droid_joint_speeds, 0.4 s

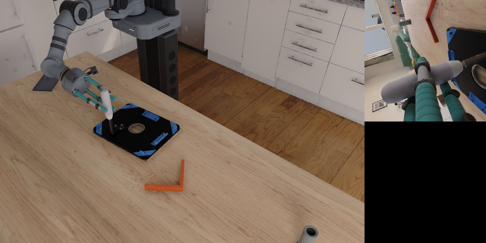R joints -21 2 74 64 61 86 -101, 595 494 929, -18 95 -26, 53 -13 -84, 45. Torso joints 731. Base. Camera 1112 1354 1651, -56 -53 -64, -68 73 0

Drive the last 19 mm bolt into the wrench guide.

[0.00, 0.00, 0.02, -0.03, 0.00, 0.00, 0.01, 0.76, 0.000, 0.000, 0.000, 0.000]
